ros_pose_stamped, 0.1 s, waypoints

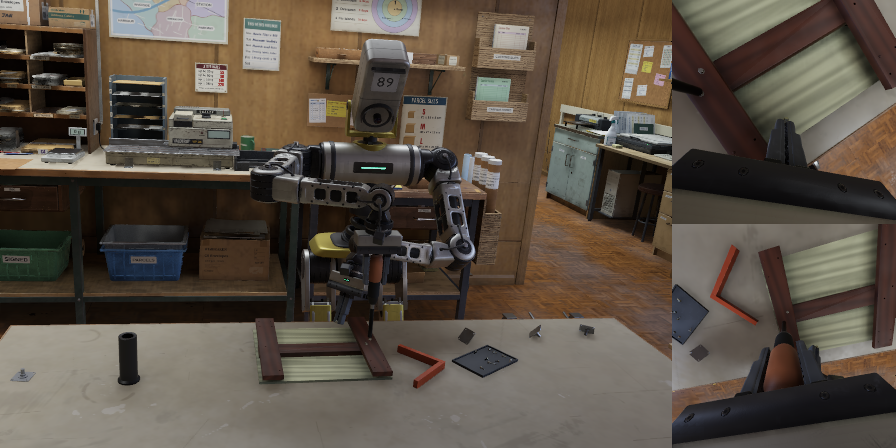R 452 -57 956, 1 0 -100, 0 -100 0, 35. L 356 -118 803, 27 -28 -92, -70 -71 1, 2. Base. Camera 1879 -429 1515, -94 18 -28, 16 98 6
right_pose: {position: {x: 0.4524, y: -0.0568, z: 0.9559}, orientation: {x: -1.000, y: -0.001, z: -0.003, w: 0.002}}
right_gripper: {position: 0.0346}
left_pose: {position: {x: 0.3558, y: -0.1182, z: 0.8035}, orientation: {x: 0.908, y: -0.369, z: 0.183, w: 0.081}}
left_gripper: {position: 0.0016}
base: {forward: 0.0000, left: 0.0000, turn_left: 0.000}

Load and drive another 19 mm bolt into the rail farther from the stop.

right_pose: {position: {x: 0.4511, y: -0.0565, z: 0.9739}, orientation: {x: -1.000, y: -0.002, z: -0.004, w: 0.006}}
right_gripper: {position: 0.0246}
left_pose: {position: {x: 0.3614, y: -0.0957, z: 0.8321}, orientation: {x: 0.875, y: -0.422, z: 0.206, w: 0.119}}
left_gripper: {position: 0.0001}
